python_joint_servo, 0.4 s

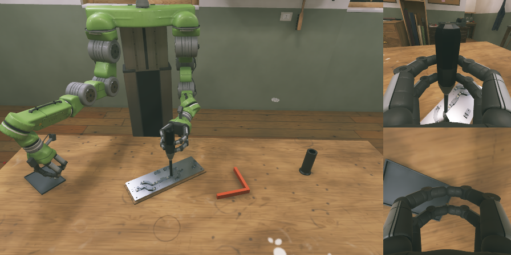R joints 30 16 72 13 64 -147 -36, 501 -418 45, -12 17 -98, 41 90 10, 0, tips 18 -7 130, 18 6 130, -18 7 131, -18 -6 130. L joints -9 -45 73 79 54 -36 57, 588 26 177, 86 -50 -11, -50 -87 0, 27, tips 19 21 146, 18 -22 146, -18 -21 145, -18 21 146. Torso joints 574. Base. Camera 1292 -64 717, -81 20 -55, 23 97 1
right.servo_j([0.524, 0.276, 1.260, 0.226, 1.116, -2.560, -0.621])
right.gripper.move(0.000)
right.move_thumb(0.018, -0.007, 0.130)
right.move_index(0.018, 0.006, 0.130)
right.move_middle(-0.018, 0.007, 0.131)
right.move_ring(-0.018, -0.006, 0.130)
left.servo_j([-0.151, -0.789, 1.273, 1.383, 0.941, -0.629, 0.991])
left.gripper.move(0.027)
left.move_thumb(0.019, 0.021, 0.146)
left.move_index(0.018, -0.022, 0.146)
left.move_middle(-0.018, -0.021, 0.145)
left.move_ring(-0.018, 0.021, 0.146)
torso.move(0.574)
base.move(0.000, 0.000, 0.000)

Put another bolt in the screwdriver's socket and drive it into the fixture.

right.servo_j([0.491, 0.199, 1.356, 0.217, 1.092, -2.508, -0.334])
right.move_thumb(0.018, -0.005, 0.129)
right.move_index(0.018, 0.002, 0.128)
right.move_middle(-0.018, 0.003, 0.128)
right.move_ring(-0.018, -0.003, 0.128)
left.servo_j([-0.150, -0.790, 1.279, 1.377, 0.935, -0.638, 1.001])
left.gripper.move(0.012)
left.move_thumb(0.019, -0.008, 0.133)
left.move_index(0.018, 0.021, 0.121)
left.move_middle(-0.018, 0.021, 0.121)
left.move_ring(-0.019, -0.021, 0.121)
torso.move(0.571)
